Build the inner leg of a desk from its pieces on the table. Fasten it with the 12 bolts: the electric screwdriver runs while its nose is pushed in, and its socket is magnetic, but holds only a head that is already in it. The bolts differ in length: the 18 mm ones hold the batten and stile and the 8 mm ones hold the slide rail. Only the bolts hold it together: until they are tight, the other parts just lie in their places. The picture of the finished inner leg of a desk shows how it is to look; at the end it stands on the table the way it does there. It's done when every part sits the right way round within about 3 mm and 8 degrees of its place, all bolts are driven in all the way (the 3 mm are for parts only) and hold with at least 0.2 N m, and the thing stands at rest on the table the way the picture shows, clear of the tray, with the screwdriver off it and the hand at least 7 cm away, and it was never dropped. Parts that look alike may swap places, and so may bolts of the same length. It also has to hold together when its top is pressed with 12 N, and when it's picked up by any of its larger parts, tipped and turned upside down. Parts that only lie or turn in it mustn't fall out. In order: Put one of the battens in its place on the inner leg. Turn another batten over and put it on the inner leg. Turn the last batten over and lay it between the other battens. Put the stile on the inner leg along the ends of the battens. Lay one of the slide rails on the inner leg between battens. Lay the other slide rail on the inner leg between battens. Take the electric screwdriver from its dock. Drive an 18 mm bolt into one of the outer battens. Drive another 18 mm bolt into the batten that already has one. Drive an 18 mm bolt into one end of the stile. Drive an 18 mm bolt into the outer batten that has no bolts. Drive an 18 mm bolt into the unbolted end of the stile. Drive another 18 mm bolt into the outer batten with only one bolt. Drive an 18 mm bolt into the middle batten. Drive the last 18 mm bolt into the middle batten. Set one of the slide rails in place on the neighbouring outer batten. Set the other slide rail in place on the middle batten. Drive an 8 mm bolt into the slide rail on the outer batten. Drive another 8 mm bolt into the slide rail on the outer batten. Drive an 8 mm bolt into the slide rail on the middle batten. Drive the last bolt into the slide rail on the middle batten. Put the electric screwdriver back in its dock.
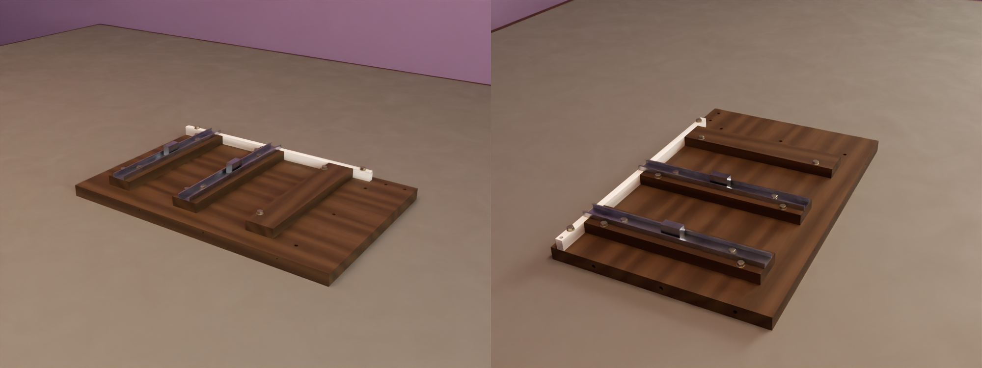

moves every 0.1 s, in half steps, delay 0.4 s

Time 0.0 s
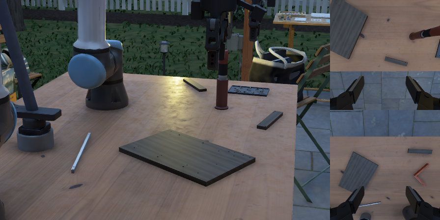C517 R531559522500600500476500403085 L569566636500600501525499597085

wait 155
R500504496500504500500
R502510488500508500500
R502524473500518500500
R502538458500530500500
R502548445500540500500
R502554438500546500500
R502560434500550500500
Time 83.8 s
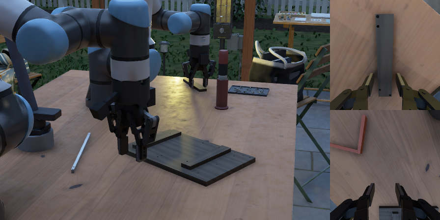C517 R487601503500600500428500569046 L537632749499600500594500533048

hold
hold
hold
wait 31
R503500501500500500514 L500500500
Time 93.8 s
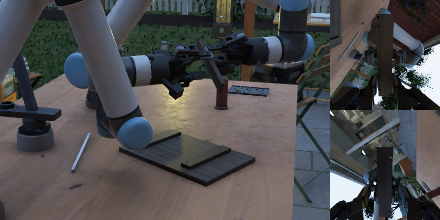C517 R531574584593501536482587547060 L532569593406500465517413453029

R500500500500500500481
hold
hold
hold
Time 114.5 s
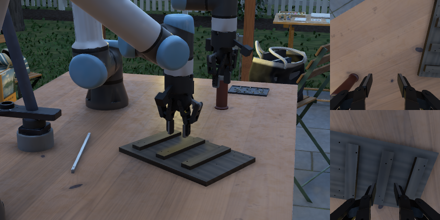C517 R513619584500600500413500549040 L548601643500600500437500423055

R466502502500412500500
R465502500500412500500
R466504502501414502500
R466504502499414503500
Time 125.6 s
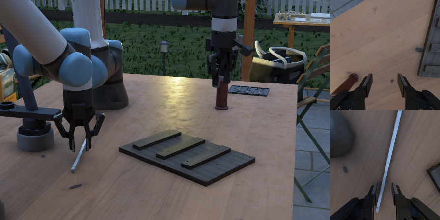C517 R448627577500600501599500512030 L548601643500600500437500423055

R500508500
R500504500
hold
hold
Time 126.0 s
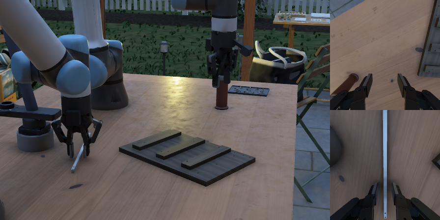C517 R447631576500600501600500497030 L548601643500600500437500423055

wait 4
R500500500500500500470
hold
hold
hold
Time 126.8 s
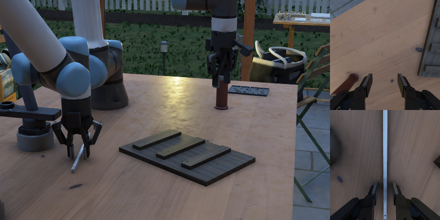C517 R447632576500600501600500497030 L548601643500600500437500423055

hold
hold
hold
hold
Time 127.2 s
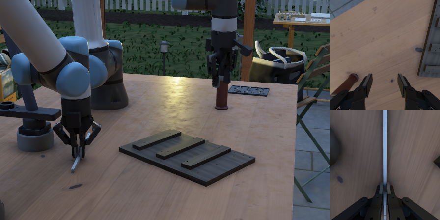C517 R447632576500600501600500497006 L548601643500600500437500423055

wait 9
R500498500
R500494500 L504498505
R500486500 L512494512
R500472500 L523488529
R502458504500502500500 L533480547
R509448505498508501500 L546472563
R519448509498520501500 L555468572
R537458515498538501500 L557466578
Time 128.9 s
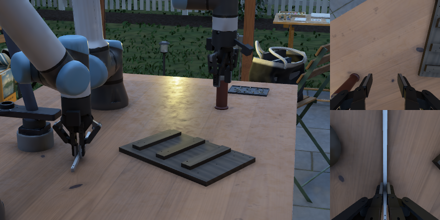C517 R447631576500600501600500497006 L549600644500600500437500423055

R553476521500554500500 L555466577
R566486528501568502500 L560466579502500499500
R575492533500576500500 L562466578
R582494534500582500500 L559468577
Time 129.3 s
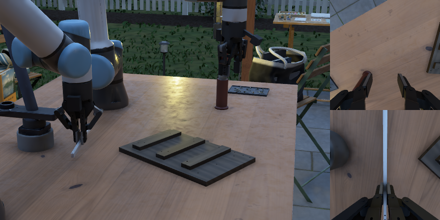C517 R449620577501600501599500489006 L558595657500600500437500423055

R579494532502580499500 L551472574
R579494532501580497500 L543480575
R581494531501582497500 L529492579
R581494531502582499500 L511512582
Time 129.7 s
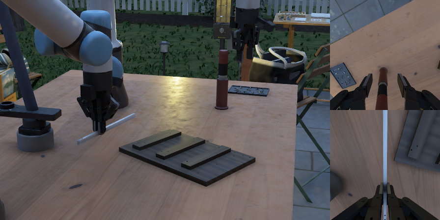C517 R463617583500600500583500444006 L571587674500600500436500423055

R582494530502582499500 L498524586
R585496531499582498500 L487532591
R582498530499580498500 L482536590
R581500531499578498500 L481538593
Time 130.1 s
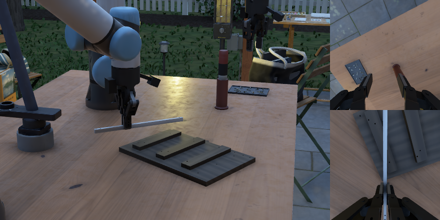C517 R480615590500600500535500406006 L580583691500600500436500423055

R575502529502572499500 L483536592
R570508527502560499500 L484536594
R560514522501544497500 L483534588
R544520516501526497500 L487528575
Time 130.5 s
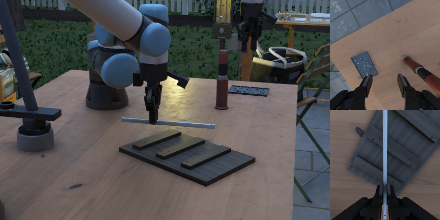C517 R499614597500600499474499403006 L577589710500600500436499423055

R532520513 L490522559
R518514507500502500500 L495514535
R509506505 L498506516
L500502504
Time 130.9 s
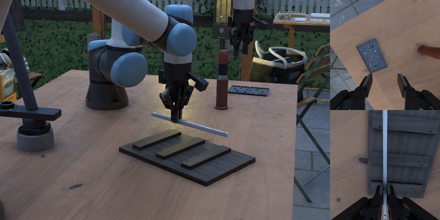C517 R514616602500600500434499425006 L574597730500600499436499423055

hold
L500500500
hold
hold
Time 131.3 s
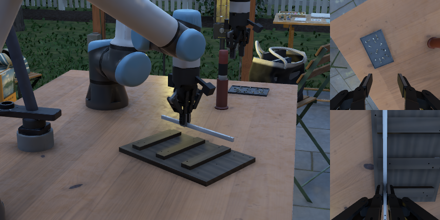C517 R518619604500600500431500428006 L572600739500600500436500423055

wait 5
R503504503
R507508506
R512518512
R519526520
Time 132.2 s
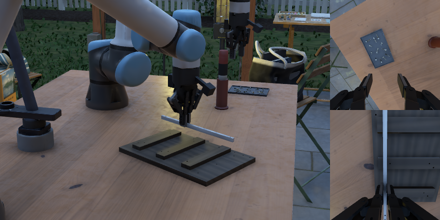C517 R518619604500600500431500428006 L572601739500600500436500423055

R518532516
R511528511
R504522505
R500516500
